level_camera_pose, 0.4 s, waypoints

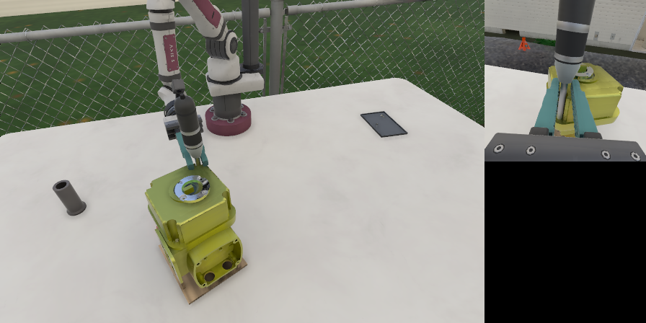R -105 355 416, 36 15 -92, -93 0 -36, 18. Camera 561, -2 65 76, 100 4 0
R474589354536515408407500464018

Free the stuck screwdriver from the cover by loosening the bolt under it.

R474589354532515407405500467018
